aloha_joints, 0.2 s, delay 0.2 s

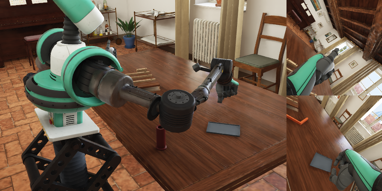R joints 73 65 -61 98 81 -60 0, 569 -278 183, 1 0 -100, 87 49 1, 2, tips 18 35 106, 18 59 108, 7 44 75, -10 40 66, -21 39 60. L joints -28 36 24 125 111 34 19, 464 468 270, 95 -17 25, -15 -98 -12, 0, tips 69 -94 79, 21 -34 76, 5 -28 64, -11 -26 60, -26 -30 66. Torso joints 233. Base. Camera -230 -1033 706, 44 79 -41, 86 -50 -4
[-0.491, 0.635, 0.410, 2.174, 1.943, 0.585, 0.325, 0.00, 0.069, -0.094, 0.079, 0.021, -0.034, 0.076, 0.005, -0.028, 0.064, -0.011, -0.026, 0.060, -0.026, -0.030, 0.066, 1.267, 1.143, -1.069, 1.711, 1.407, -1.045, -0.005, 0.02, 0.018, 0.035, 0.106, 0.018, 0.059, 0.108, 0.007, 0.044, 0.075, -0.010, 0.040, 0.066, -0.021, 0.039, 0.060, 0.233, 0.000, 0.000, 0.000]

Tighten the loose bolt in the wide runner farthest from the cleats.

[-0.492, 0.630, 0.405, 2.166, 1.927, 0.581, 0.336, 0.00, 0.064, -0.095, 0.080, 0.021, -0.034, 0.070, 0.005, -0.031, 0.059, -0.011, -0.028, 0.055, -0.026, -0.031, 0.061, 1.269, 1.141, -1.069, 1.711, 1.405, -1.047, -0.003, 0.02, 0.017, 0.034, 0.106, 0.018, 0.059, 0.108, 0.007, 0.044, 0.075, -0.011, 0.040, 0.066, -0.021, 0.039, 0.059, 0.233, 0.000, 0.000, 0.000]
